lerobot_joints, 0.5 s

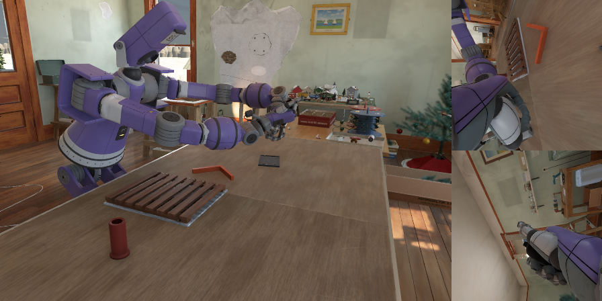R joints 105 -4 -83 50 91 37 107, 693 195 1101, 10 67 73, 99 3 -16, 0, tips 67 95 79, 21 34 77, 6 29 63, -11 27 58. L joints 110 48 -71 60 127 -78 -145, 647 232 912, 64 -41 -65, 65 74 17, 0, tips 18 -40 106, 19 -52 108, 7 -45 62, -10 -43 56. Torso joints 331. Base. Camera 970 -969 1237, -40 87 -29, 90 43 2
{"right_j1.pos": 104.7, "right_j2.pos": -3.9, "right_j3.pos": -82.7, "right_j4.pos": 50.0, "right_j5.pos": 91.3, "right_j6.pos": 37.2, "right_j7.pos": 106.9, "right_grip.pos": 0, "right_thumb_x.pos": 66.8, "right_thumb_y.pos": 94.8, "right_thumb_z.pos": 79.4, "right_index_x.pos": 20.9, "right_index_y.pos": 34.5, "right_index_z.pos": 76.7, "right_middle_x.pos": 5.5, "right_middle_y.pos": 29.0, "right_middle_z.pos": 63.1, "right_ring_x.pos": -11.4, "right_ring_y.pos": 27.2, "right_ring_z.pos": 58.3, "left_j1.pos": 110.5, "left_j2.pos": 47.7, "left_j3.pos": -71.1, "left_j4.pos": 60.2, "left_j5.pos": 126.7, "left_j6.pos": -78.0, "left_j7.pos": -145.5, "left_grip.pos": 0, "left_thumb_x.pos": 17.6, "left_thumb_y.pos": -40.3, "left_thumb_z.pos": 106.4, "left_index_x.pos": 19.0, "left_index_y.pos": -52.3, "left_index_z.pos": 108.1, "left_middle_x.pos": 6.6, "left_middle_y.pos": -45.1, "left_middle_z.pos": 62.4, "left_ring_x.pos": -9.9, "left_ring_y.pos": -42.9, "left_ring_z.pos": 55.6, "t1.pos": 330.6, "forward.pos": 0.0, "left.pos": 0.0, "turn_left.pos": 0.0}

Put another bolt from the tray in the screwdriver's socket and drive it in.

{"right_j1.pos": 104.6, "right_j2.pos": -3.9, "right_j3.pos": -82.5, "right_j4.pos": 50.2, "right_j5.pos": 91.6, "right_j6.pos": 37.1, "right_j7.pos": 106.5, "right_grip.pos": 0, "right_thumb_x.pos": 63.7, "right_thumb_y.pos": 96.0, "right_thumb_z.pos": 79.3, "right_index_x.pos": 21.1, "right_index_y.pos": 34.3, "right_index_z.pos": 73.2, "right_middle_x.pos": 5.5, "right_middle_y.pos": 31.0, "right_middle_z.pos": 60.9, "right_ring_x.pos": -11.0, "right_ring_y.pos": 28.6, "right_ring_z.pos": 57.1, "left_j1.pos": 110.1, "left_j2.pos": 49.4, "left_j3.pos": -70.9, "left_j4.pos": 63.5, "left_j5.pos": 126.3, "left_j6.pos": -76.2, "left_j7.pos": -143.7, "left_grip.pos": 0, "left_thumb_x.pos": 19.7, "left_thumb_y.pos": -56.3, "left_thumb_z.pos": 95.4, "left_index_x.pos": 22.4, "left_index_y.pos": -38.3, "left_index_z.pos": 98.1, "left_middle_x.pos": 6.6, "left_middle_y.pos": -45.2, "left_middle_z.pos": 62.3, "left_ring_x.pos": -9.9, "left_ring_y.pos": -42.4, "left_ring_z.pos": 56.1, "t1.pos": 330.6, "forward.pos": -0.2, "left.pos": 0.0, "turn_left.pos": 0.0}
